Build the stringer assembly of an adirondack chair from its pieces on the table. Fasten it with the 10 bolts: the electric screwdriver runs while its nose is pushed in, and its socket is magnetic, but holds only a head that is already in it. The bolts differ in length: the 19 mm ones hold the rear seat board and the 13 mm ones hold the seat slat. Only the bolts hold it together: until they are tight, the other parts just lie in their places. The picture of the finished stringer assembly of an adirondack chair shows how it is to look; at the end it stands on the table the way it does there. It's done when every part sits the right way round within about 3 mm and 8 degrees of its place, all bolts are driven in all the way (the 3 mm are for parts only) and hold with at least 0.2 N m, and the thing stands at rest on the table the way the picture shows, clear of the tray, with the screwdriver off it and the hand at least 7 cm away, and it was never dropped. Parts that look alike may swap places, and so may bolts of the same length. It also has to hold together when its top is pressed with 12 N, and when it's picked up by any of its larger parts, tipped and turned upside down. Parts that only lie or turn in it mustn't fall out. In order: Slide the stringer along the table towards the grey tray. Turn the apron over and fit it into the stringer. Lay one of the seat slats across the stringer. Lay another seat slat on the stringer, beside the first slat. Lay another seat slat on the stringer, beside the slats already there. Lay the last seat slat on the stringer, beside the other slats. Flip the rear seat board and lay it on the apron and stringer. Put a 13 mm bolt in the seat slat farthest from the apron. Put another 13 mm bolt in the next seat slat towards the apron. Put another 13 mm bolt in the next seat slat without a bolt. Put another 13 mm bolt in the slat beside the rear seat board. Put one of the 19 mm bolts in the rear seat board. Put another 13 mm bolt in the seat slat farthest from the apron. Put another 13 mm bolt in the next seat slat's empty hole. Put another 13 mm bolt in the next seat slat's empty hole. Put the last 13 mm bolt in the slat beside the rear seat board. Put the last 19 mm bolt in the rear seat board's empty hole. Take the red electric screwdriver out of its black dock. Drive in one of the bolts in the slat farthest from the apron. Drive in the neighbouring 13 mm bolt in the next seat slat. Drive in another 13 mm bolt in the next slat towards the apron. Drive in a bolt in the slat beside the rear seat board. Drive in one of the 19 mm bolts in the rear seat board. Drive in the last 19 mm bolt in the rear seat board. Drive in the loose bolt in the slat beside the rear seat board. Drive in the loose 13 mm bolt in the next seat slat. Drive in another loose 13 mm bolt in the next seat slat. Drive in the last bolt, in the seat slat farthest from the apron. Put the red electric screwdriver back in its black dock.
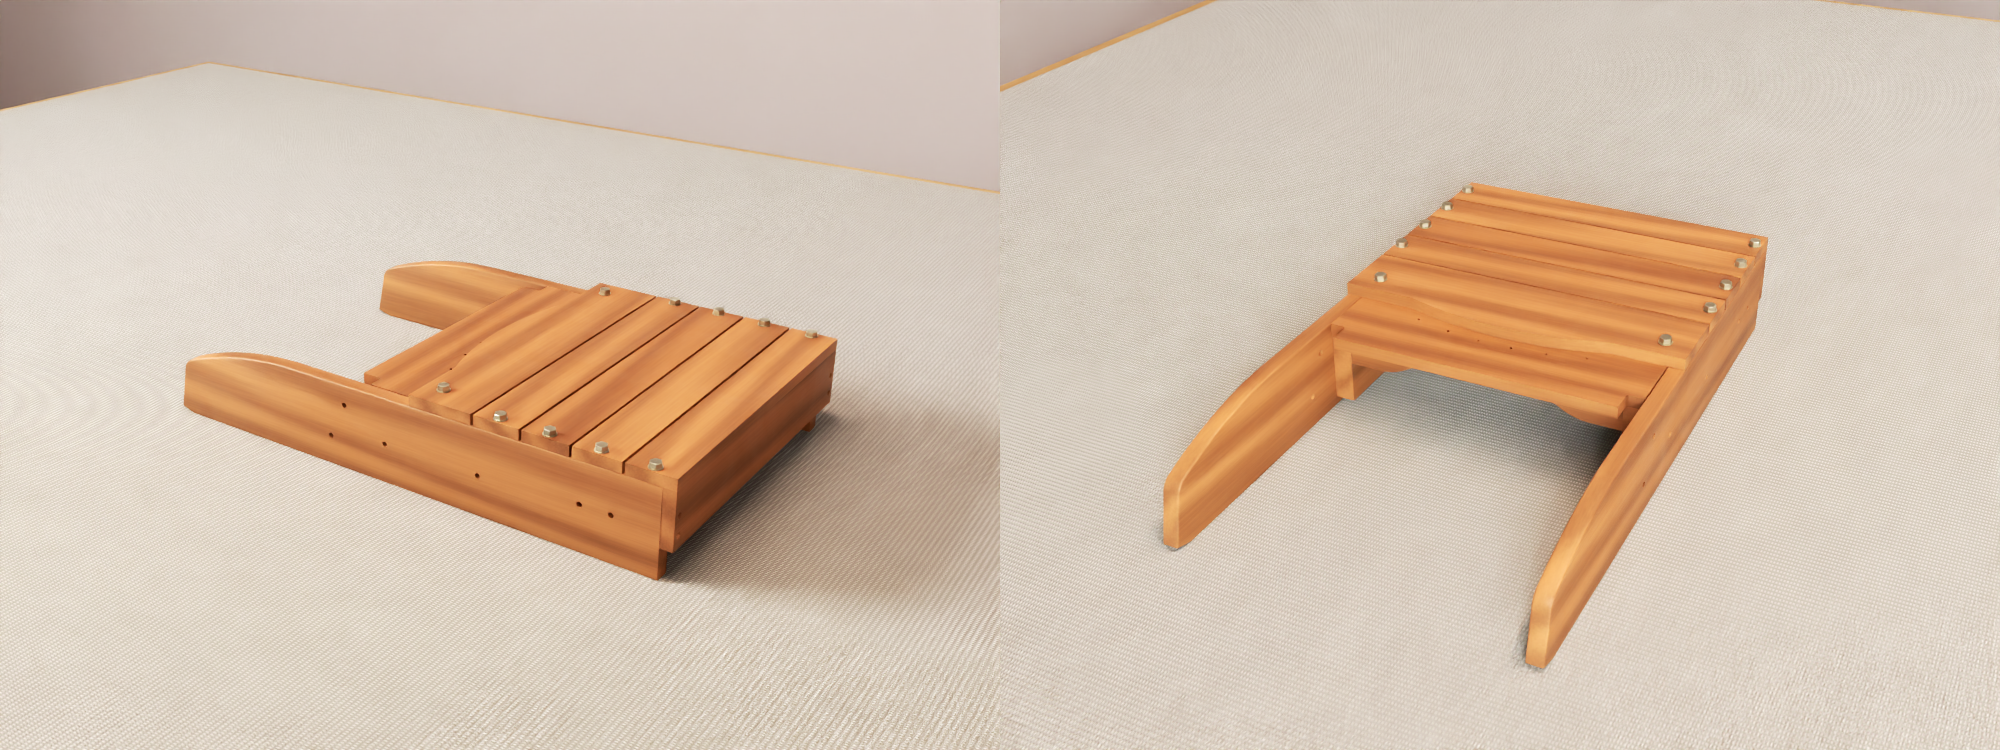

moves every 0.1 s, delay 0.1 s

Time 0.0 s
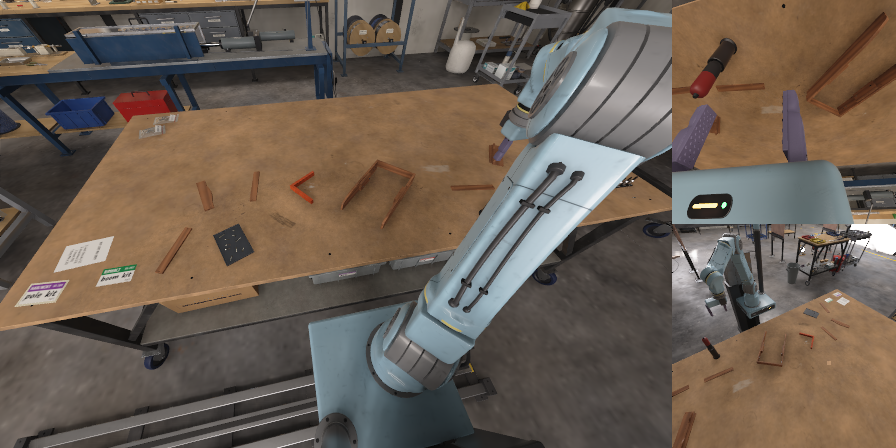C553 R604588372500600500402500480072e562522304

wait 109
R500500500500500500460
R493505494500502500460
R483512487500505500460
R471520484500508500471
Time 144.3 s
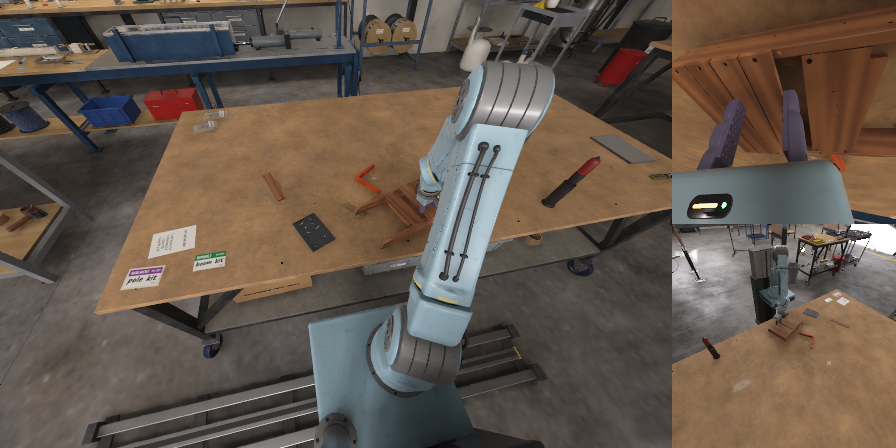C553 R578651383514599507413515453047e557536332

R525483502496500508500
R522487502497500507500
R516491502497500506500
R508496501
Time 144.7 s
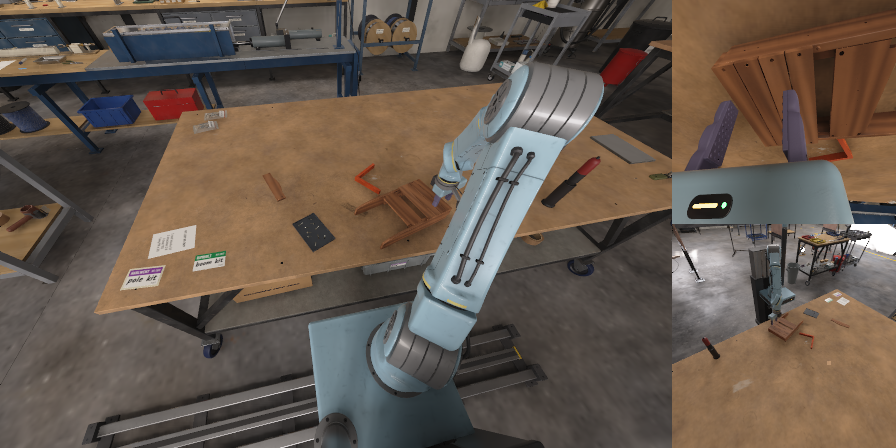C553 R587644384503600502412504452048e567536327

R503499500
hold
hold
hold
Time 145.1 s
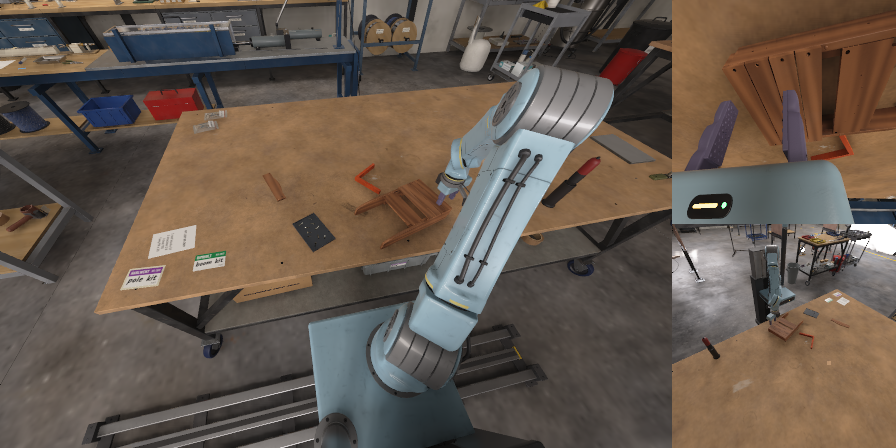C553 R589643384500600500412500452048e570536327

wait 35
R497500501500500501511
R485500503
R471501505500499500500
R459502506
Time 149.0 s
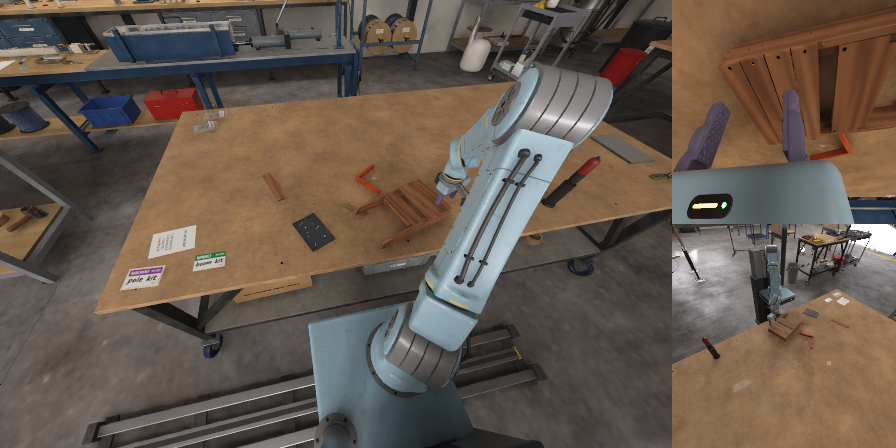C553 R586643385499600500412499452059e569536327

R453503507
R451503508
R450502508
R448502508500499500500
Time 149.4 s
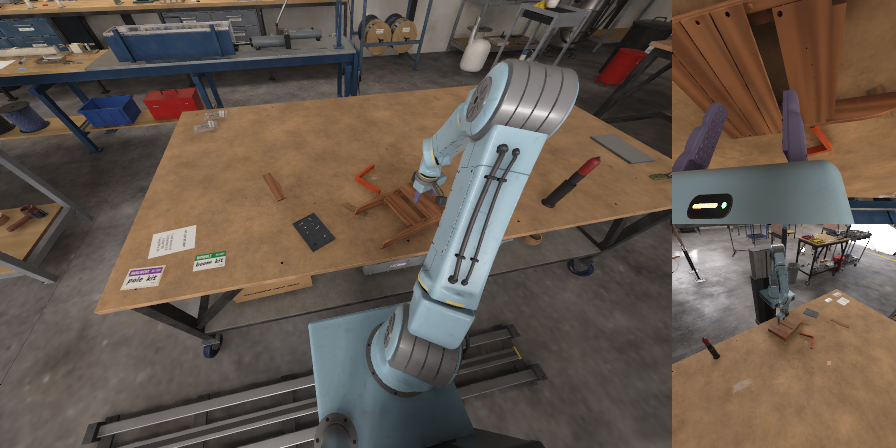C553 R567644388500600500412500452059e559535330

R447503508
R447503508
R446502508
R447502508
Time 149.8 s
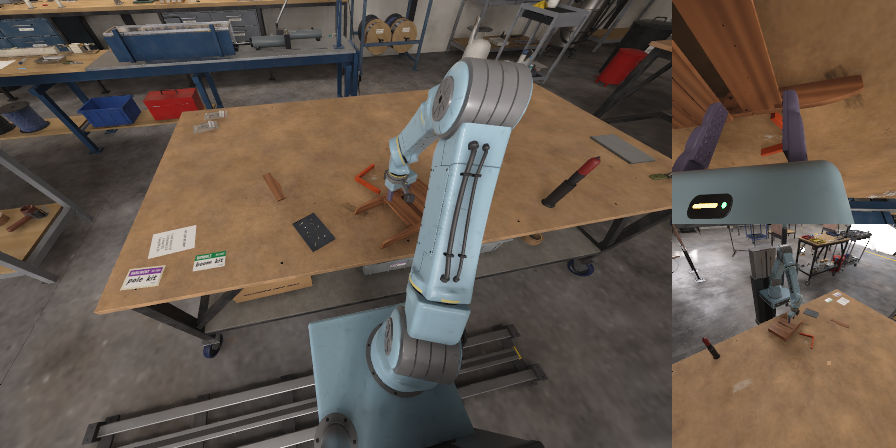C553 R545645391500600500413500451059e547536333

R447502508500499500500
R448503508
R448504508
R448504508
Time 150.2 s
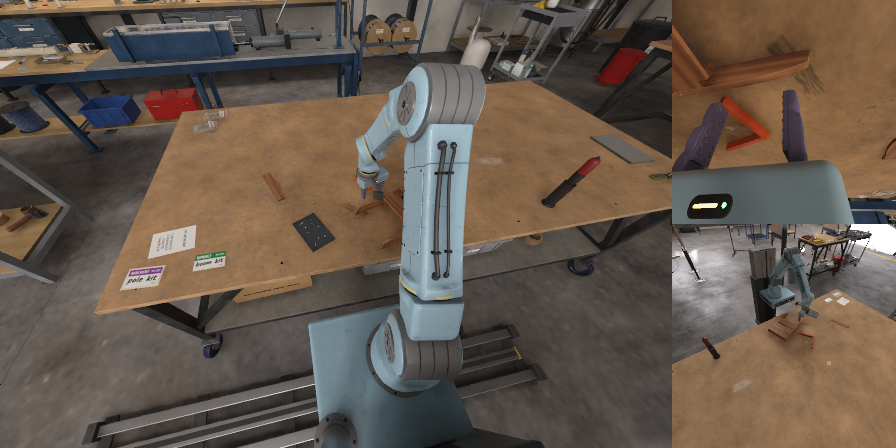C553 R522646394500600500413500450059e535538337

R448502509
R449502510500499500500
R448501510
R448501509
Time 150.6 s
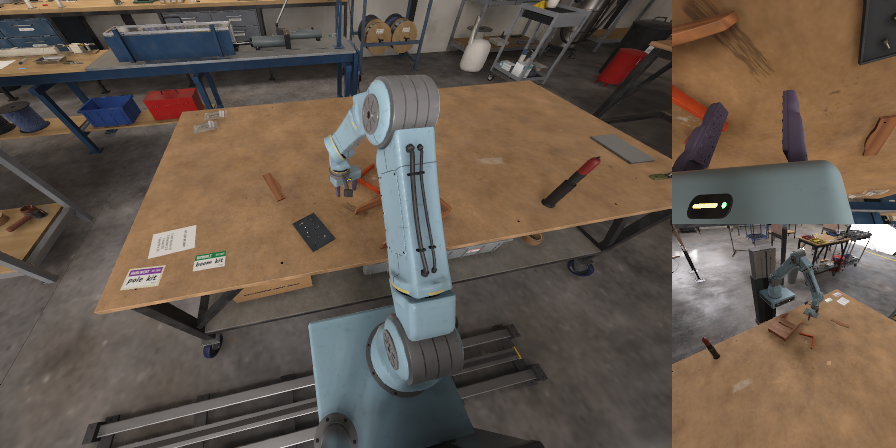C553 R499647398500600500414500450059e522543340

R448501508
R449501508500499501500
R447500508
R447501508
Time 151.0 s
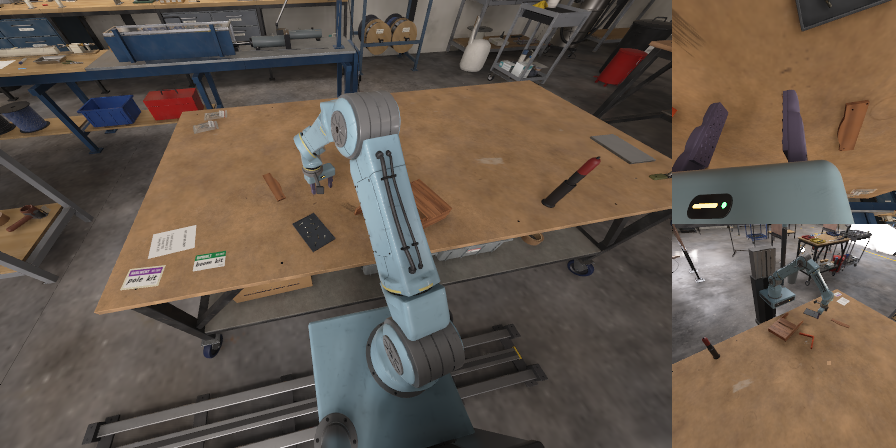C553 R476647402500600500414500449059e509550343

R448502509
R447503509
R448504508500499500500
R451506507
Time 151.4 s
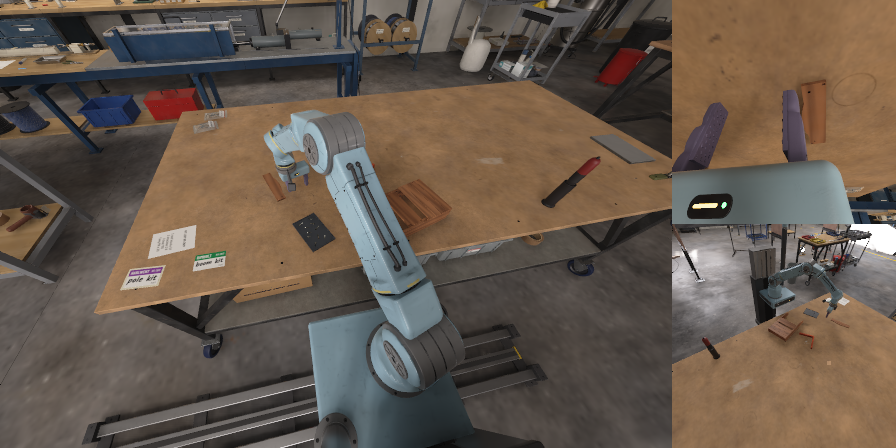C553 R456648405500600499414500449059e496561345

R458509506
R474515504
R491517502
R500511501
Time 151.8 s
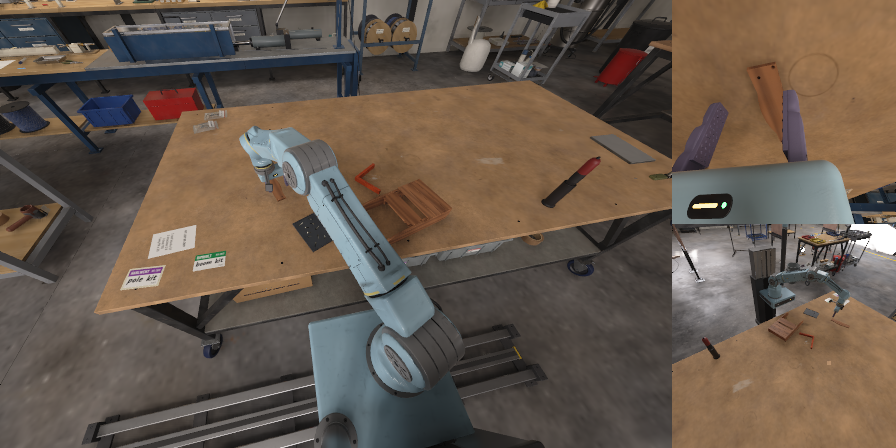C553 R436652407500600499415500448059e485576347

R500503500
hold
hold
hold
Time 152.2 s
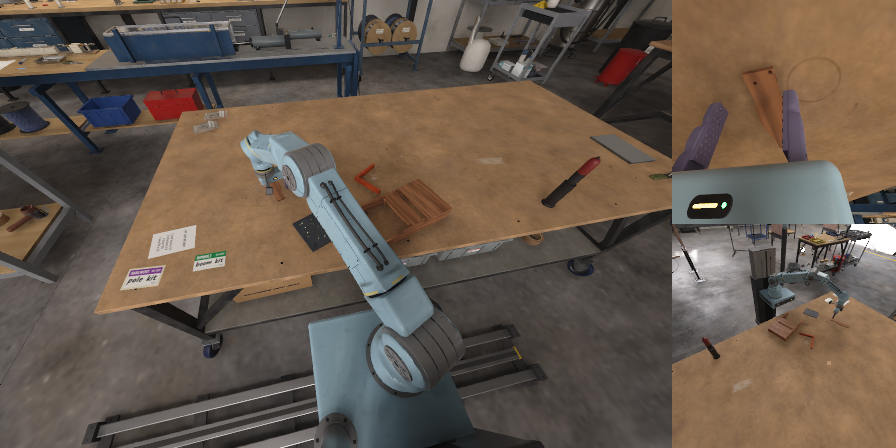C553 R435655408500600499415500448059e484578348

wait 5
R501504501503500501490
R503512501508500505500
R504517501511500507500
R504520500509500506500
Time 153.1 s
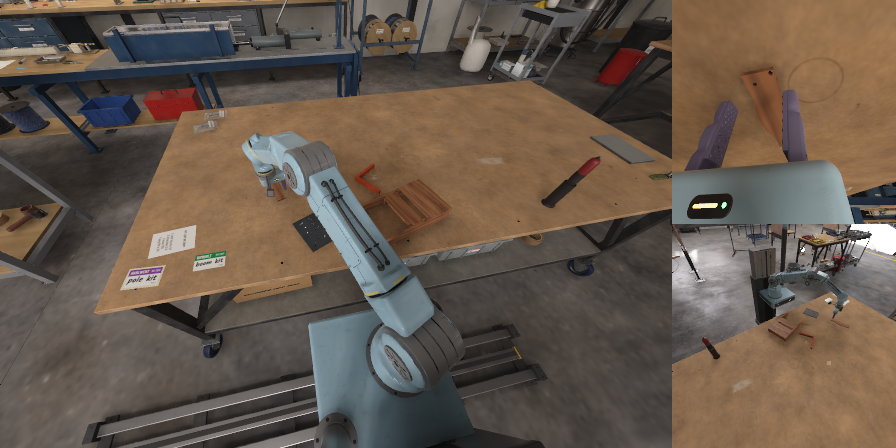C553 R436657408497600505415500448049e485575347

R502519500506501503500
R502515500
R501509499501500501500
R501506500
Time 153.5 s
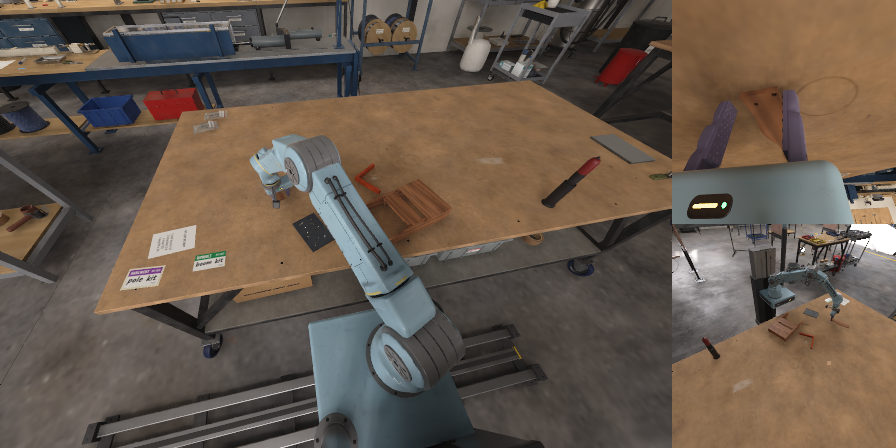C553 R437665408491599514414500448049e486573347

R500504500
R500503500
hold
hold
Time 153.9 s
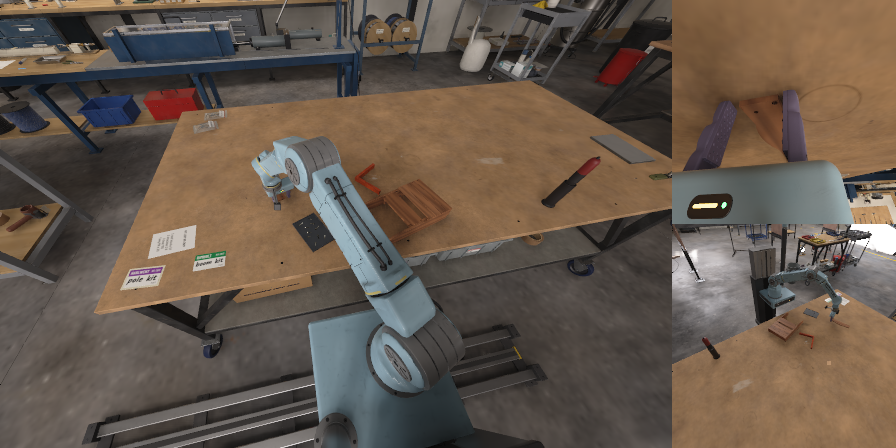C553 R437666408491598515414500448048e486573347

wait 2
R501500500
R502500500
R503499501500500500482
hold
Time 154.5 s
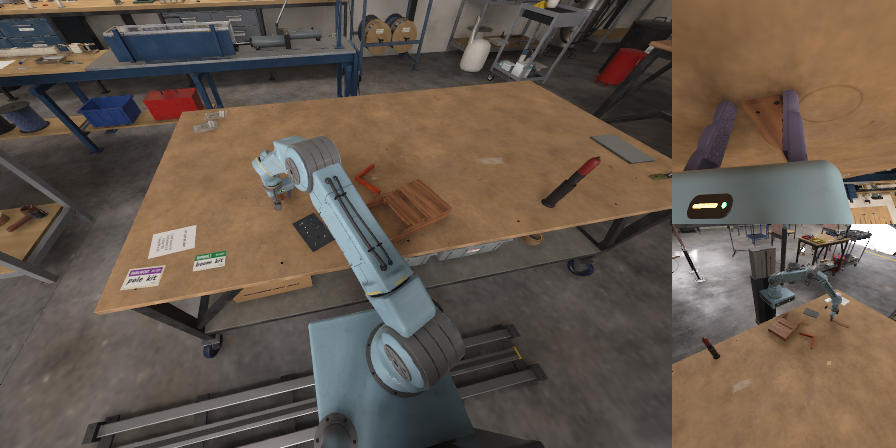C553 R438666408491598515414500448048e487573347

hold
hold
hold
R500500499500500500493
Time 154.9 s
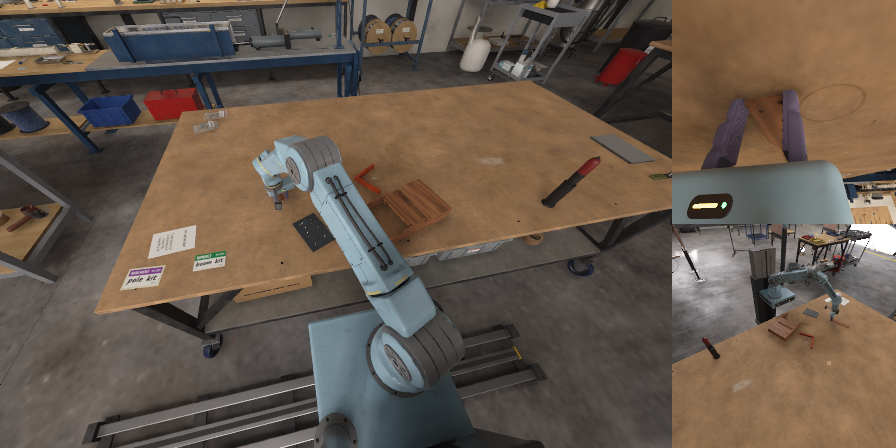C553 R438666408491598515414500448036e487573347

hold
R500500500
R500500501500500500504
hold
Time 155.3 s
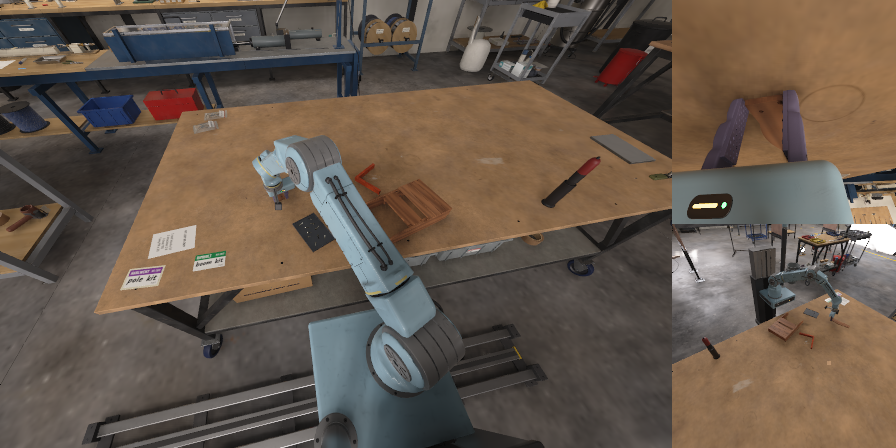C553 R438666408491598515414500448036e487573347

R500500500
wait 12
R500499500
R501490498499499500500
R503479496498497499500
R510467491494491495500
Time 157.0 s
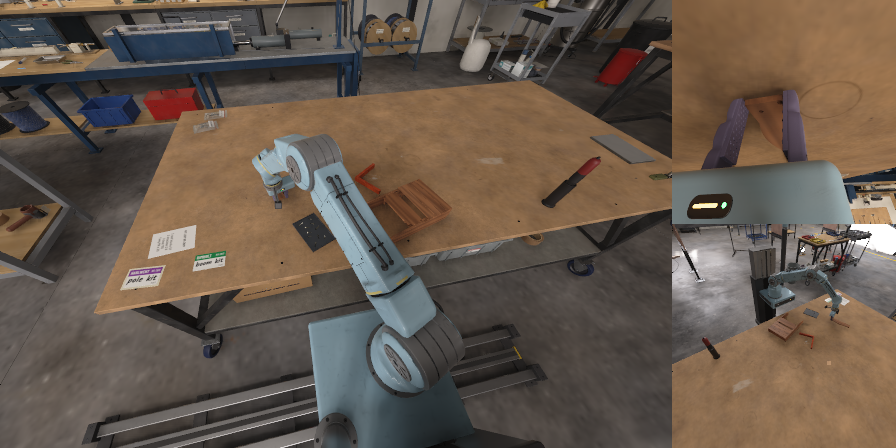C553 R439663407491599514415500447036e487572347

R518460486489485491500
R524458485485479488500
R527460485484476485500
R528463488484475482500
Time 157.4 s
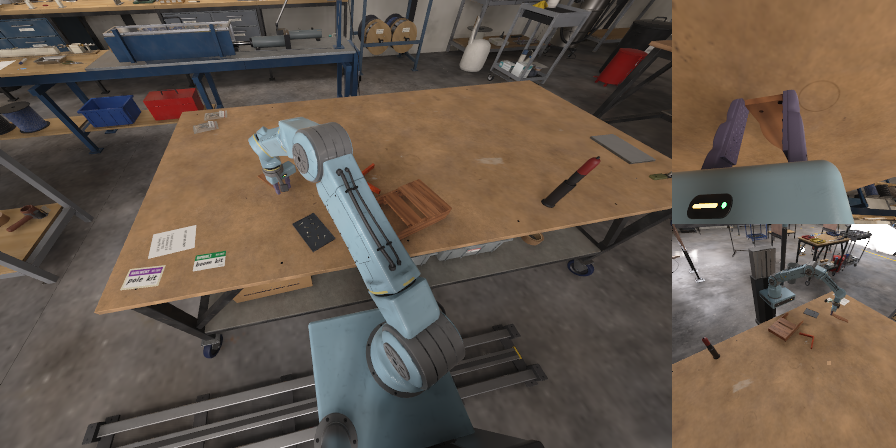C553 R447647402504600496431500428036e492565345

R528464492486474480500
R527468496488474479500
R526471498490474478500
R526474502492474477500
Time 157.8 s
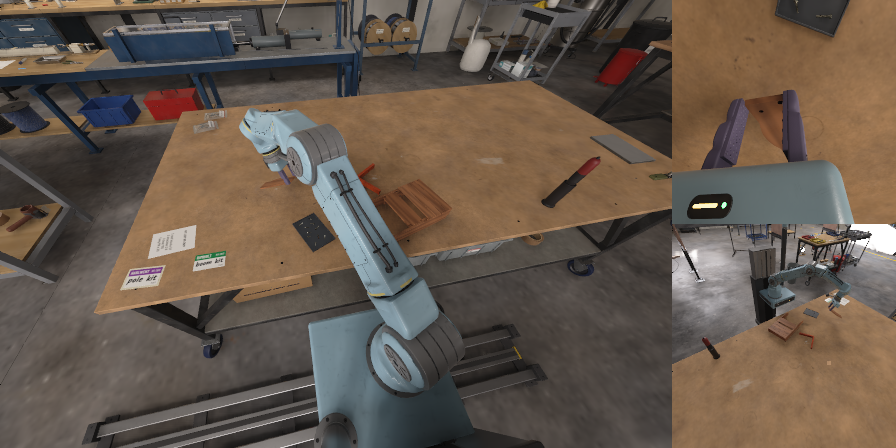C553 R459632399536592486463500407036e489565344

R526476505495474476500
R525478508497474476500
R524479510499474476500
R523482513502474476500
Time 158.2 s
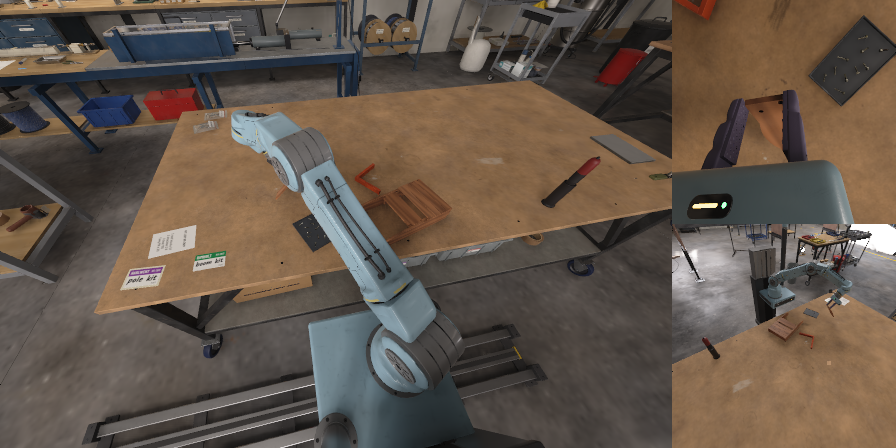C553 R470622401568573500501500400036e483564339

R522483515505474476500
R521485518507474476500
R520488521508474477500e501485488
R518491523510474478500
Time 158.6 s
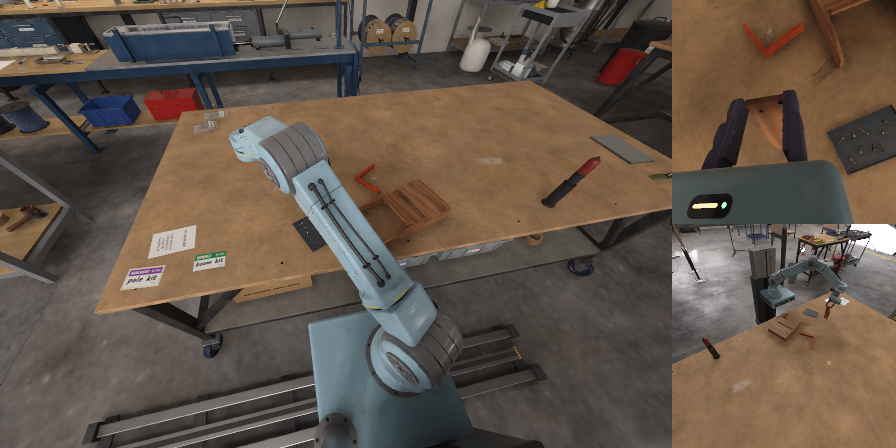C553 R478616407582549529533501406036e480559332

R517494525513473480500
R514500528514473481500
R513506530515474483500
R510519529513478487500
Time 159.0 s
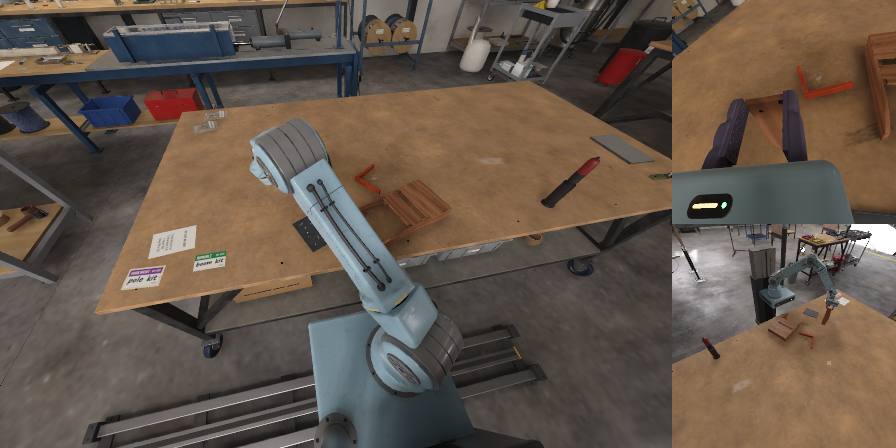C553 R486614420571511570570501429036e480555329

R505529522509483492500e494526516
R496529505498490501500
R487521484486497510500
R481516472478499515500
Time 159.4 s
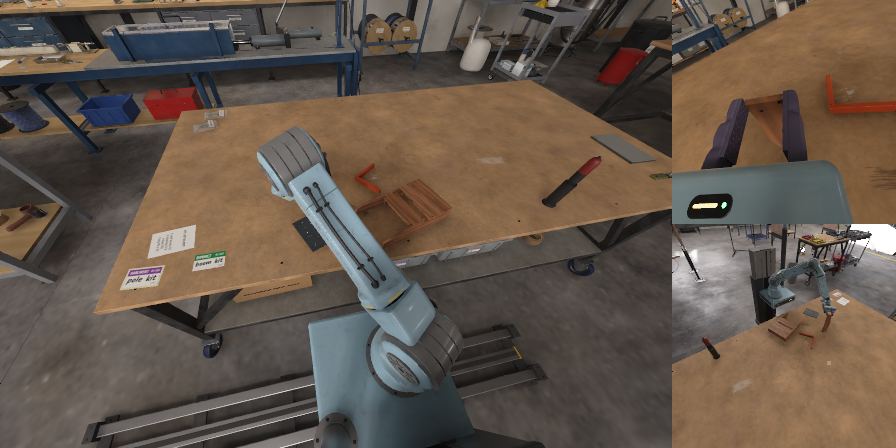C553 R487623425556504583583500444036e479562333

R481519473476499516500
R483521474475500516500
R484522475475500516500
R484525477475500517500
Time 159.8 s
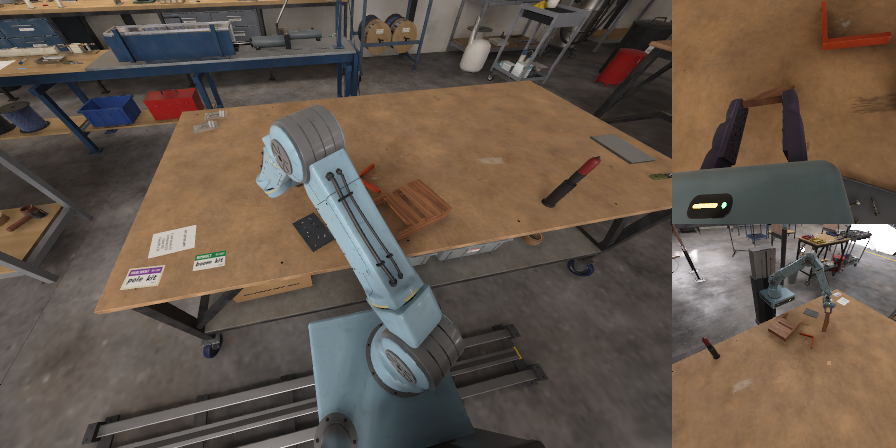C552 R478631413550544575583500445036e487551330

R485527479475501517500
R486529481475501517500
R488529482476500517500
R490530484476500516500
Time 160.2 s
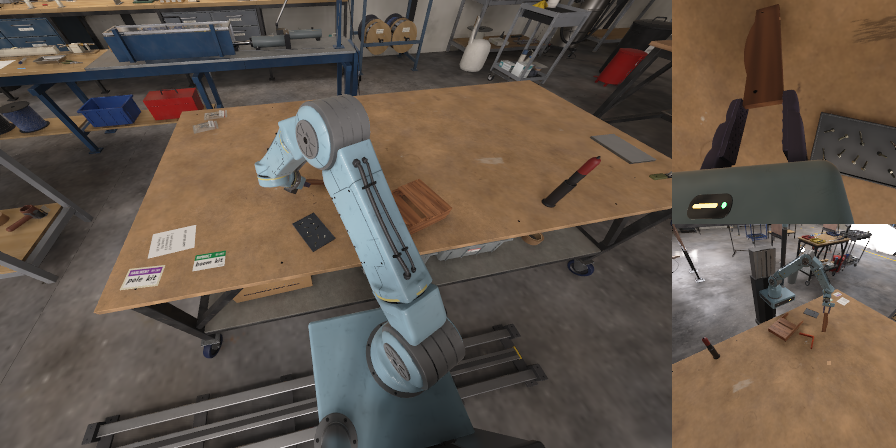C553 R472642403535578552583500444036e497548334

R491531486477500516500e530514529
R493530489479500515500
R495527492481501513500
R496523495484501511500
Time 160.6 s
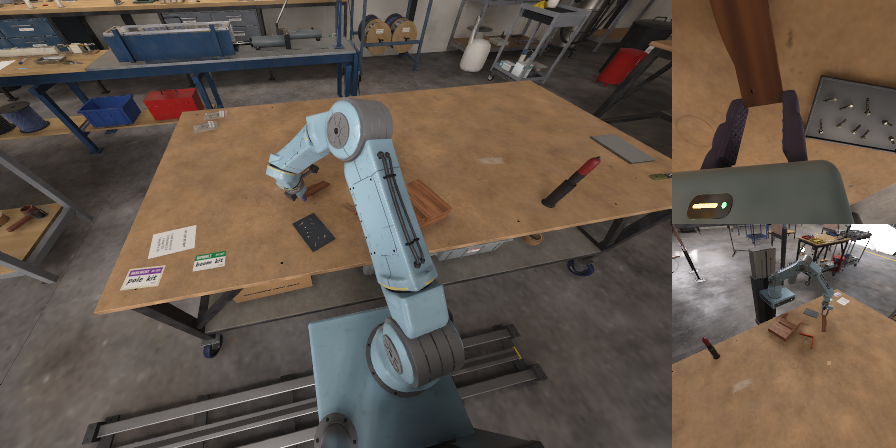C553 R468654397516596524583500445036e509553345

R498520497486500509500
R499517497488500508500
R499516497490500507500
R499514498491500506500
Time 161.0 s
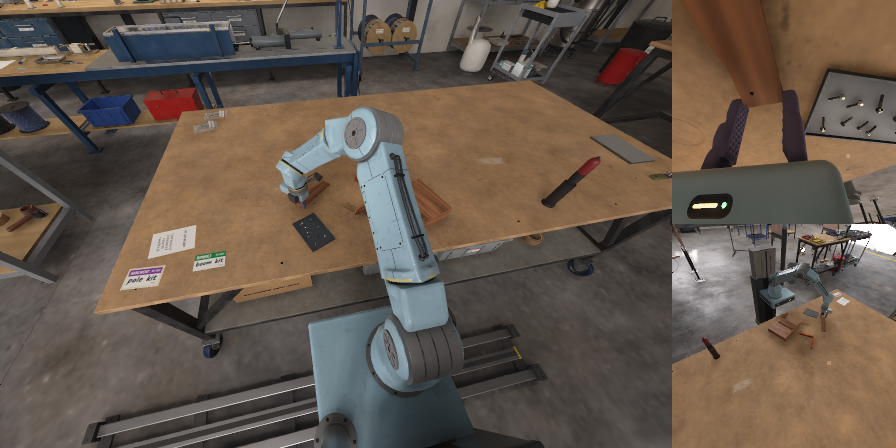C553 R467661396504600507583500445036e517561354

R498512499492501505500
R498508499495501504500
R500503500498500502500
R500501500
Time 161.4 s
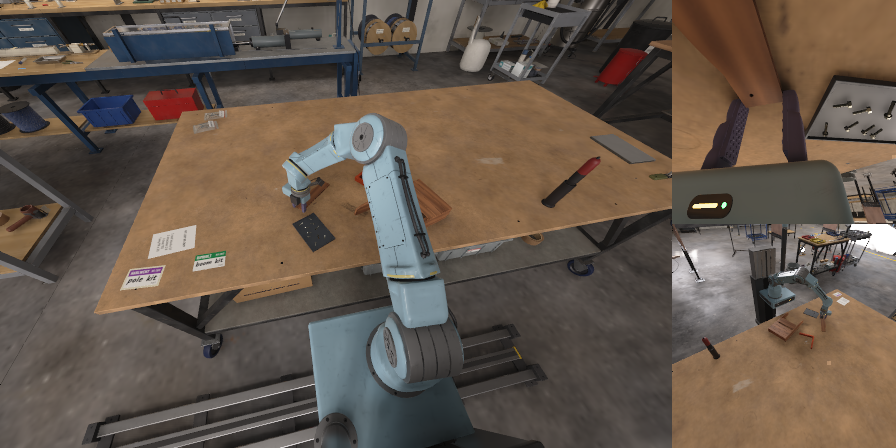C553 R466666395497600496583500444036e521567358

hold
R500501500500500500517
hold
hold
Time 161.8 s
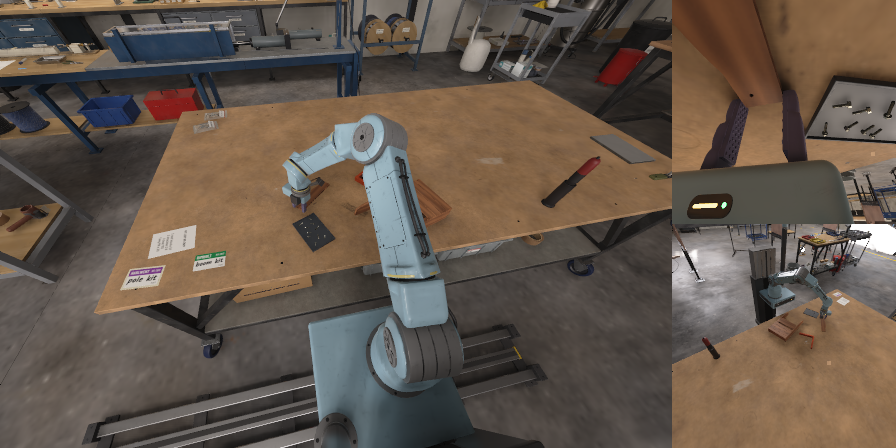C553 R466666395496600495583500444043e521568359

hold
hold
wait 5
R500495500500501500500
R500484501500504500500
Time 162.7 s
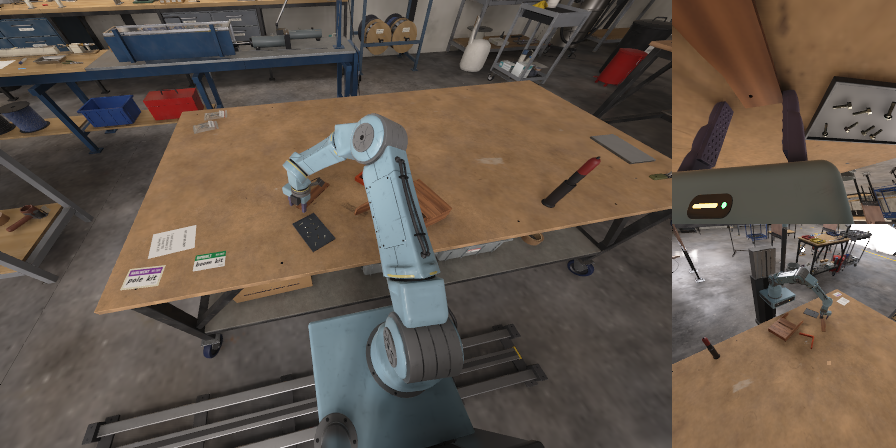C553 R466667395497600495583500444053e521568359

R499478502500510499506
R498483502500521499500
R497492502500529500500
R497496502501533500500
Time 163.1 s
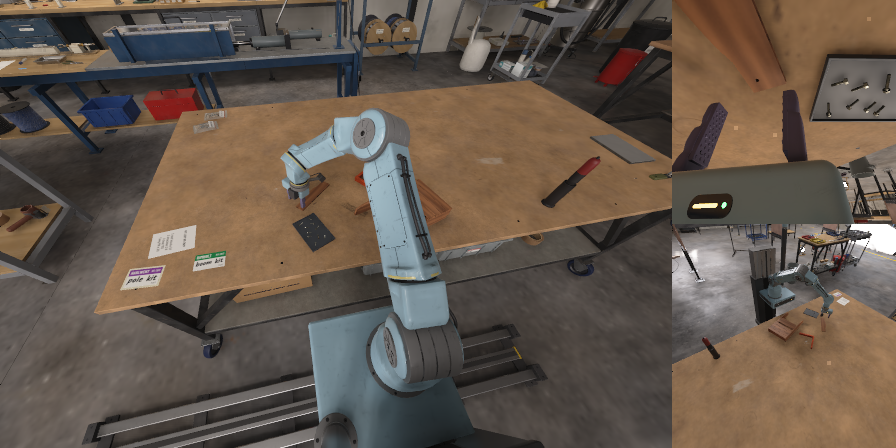C553 R466659396497600496572500431058e521563356

R497498503501534499500
R497499503500533499500
R497500503500533500500
R496500503500533500500
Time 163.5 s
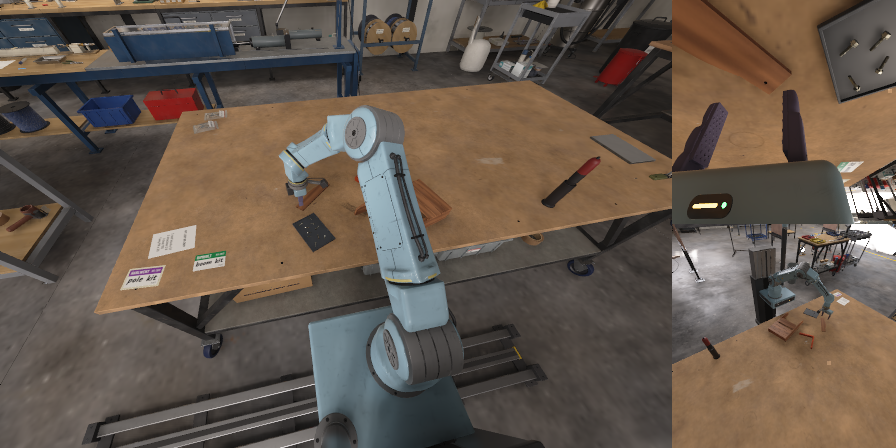C553 R464658397496600499530500405059e517561354

R496500503500533499500e490499497
R497500503500533499500
R498500503500532499500
R496499502500532499500
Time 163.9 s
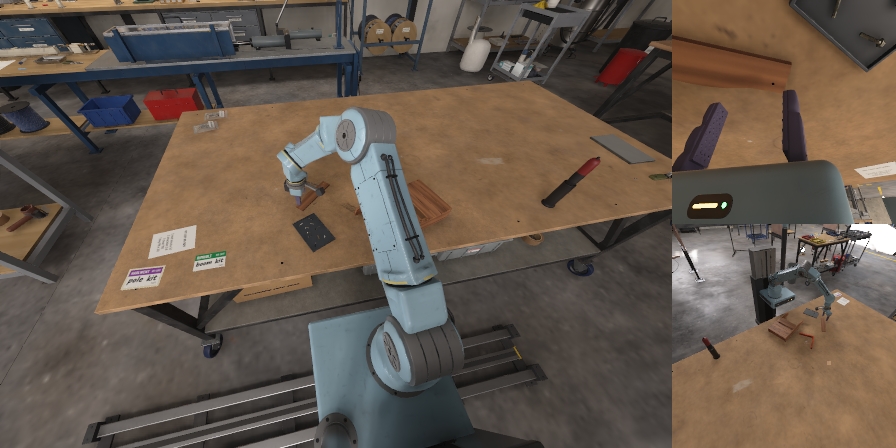C553 R463659398497600500480500402059e512560352

R497499502500533499500
R497499503500533500500
R496500503500533500500
R496500503499533500500
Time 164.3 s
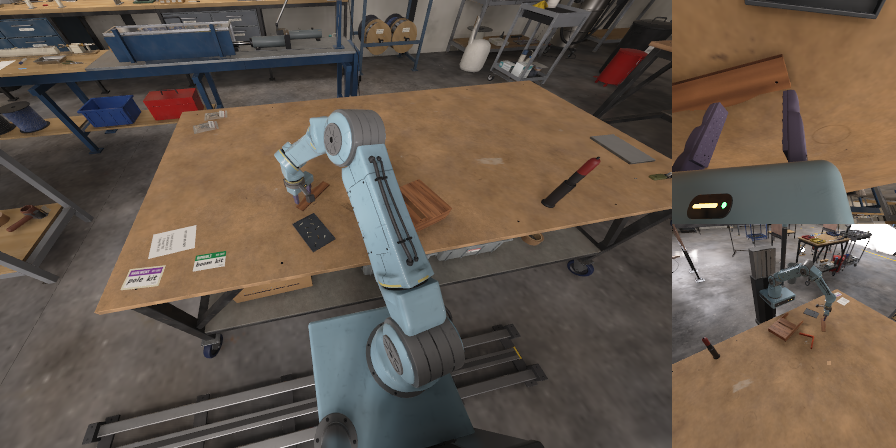C553 R462658399498600502436500423059e507559349

R496500502499533499500
R497499502499532499500
R497499502500532500500
R497499503500533500500
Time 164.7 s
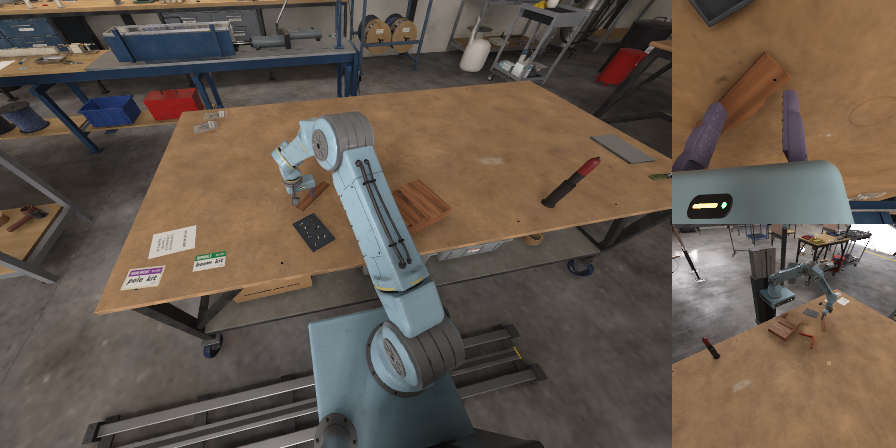C553 R460658400500600501407500463059e501560347

R496498503499533500500
R496499502499533500500
R497499502500532500500
R497499502500531500500
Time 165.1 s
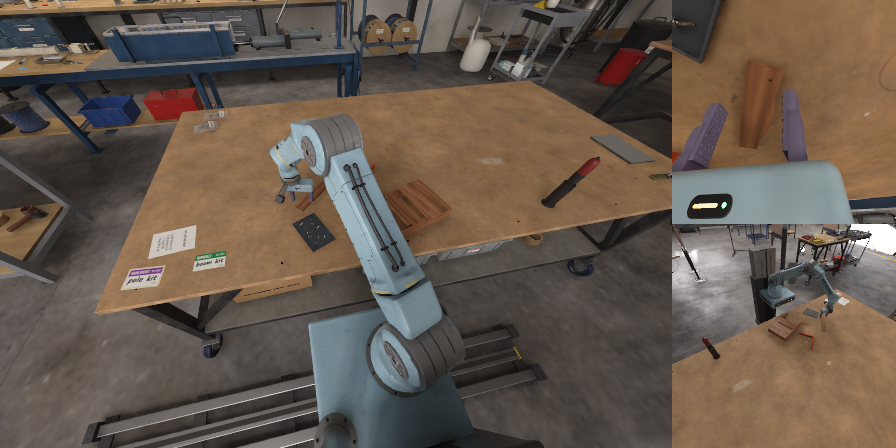C553 R459658402500600500401500513059e496561345

R497499502499528500500
R498499501499521500500
R499499501500513500500
hold
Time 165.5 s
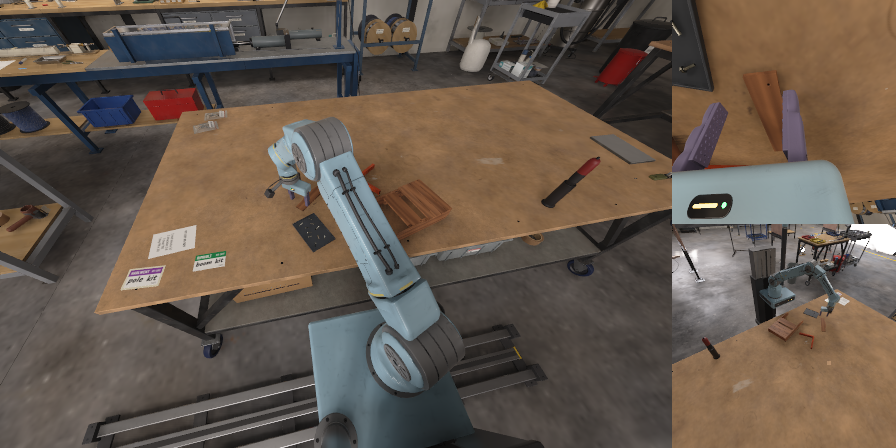C553 R457657402500600500414500551059e492562343

hold
hold
hold
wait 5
R502502502500500500490
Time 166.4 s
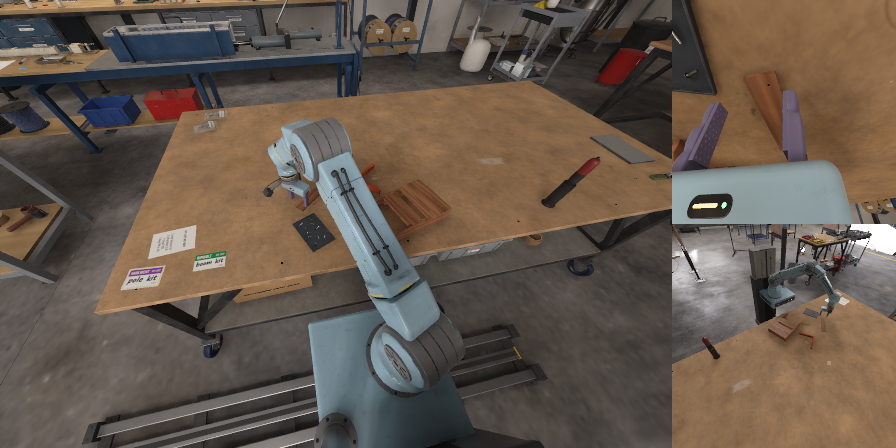C553 R457657402500600500417500555059e491562343

R506509506500501500500
R509516508
R507519506
R503517502
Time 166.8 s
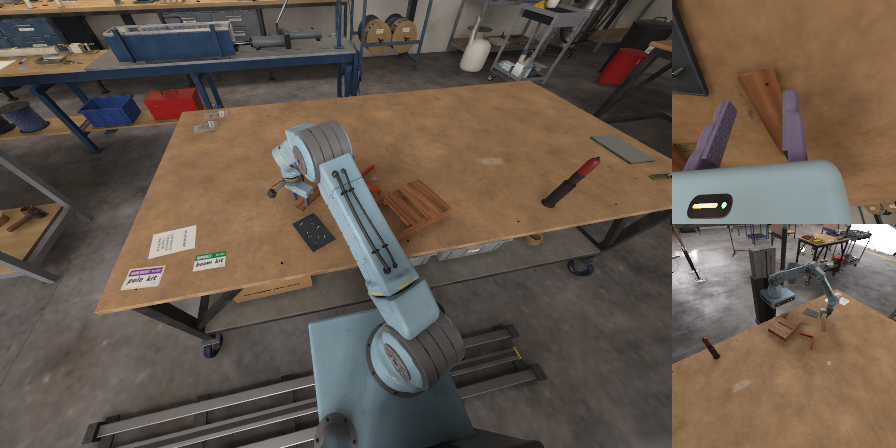C553 R460661404500600500417500556049e492564345

R500513500
R500507500
R500505500
R500504500
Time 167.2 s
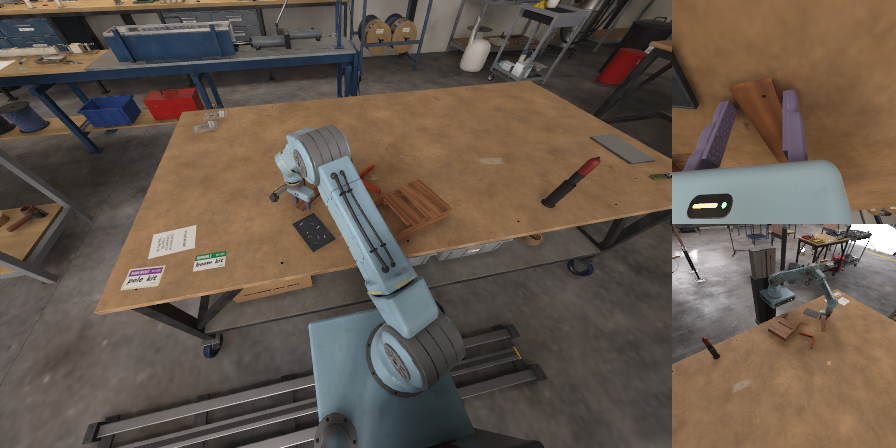C553 R460666405500600500417500556049e492567347

hold
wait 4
R501499499
R503499498500500500482
hold
